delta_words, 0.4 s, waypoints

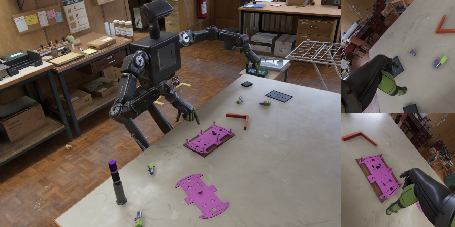R 12 847 1308, 0 100 0, 94 0 -33, 72, tips 15 -12 123, 15 105 124, 6 44 74, -10 40 66, -22 39 60. L 470 838 1835, 0 100 -1, -62 1 79, 43, tips 15 -7 125, 15 -87 126, 6 -44 74, -10 -40 66, -21 -39 59. Base. Camera 1759, -5 52 85, 100 9 0

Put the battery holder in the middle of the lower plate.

R right 0 tipaway 0 close 1t500500500i501500501m500500500r500500500l500500500 L left 2 down 59 away 98 cw 3 open 10t500506499i500494499m500500500r499499500l500500500 B500500500
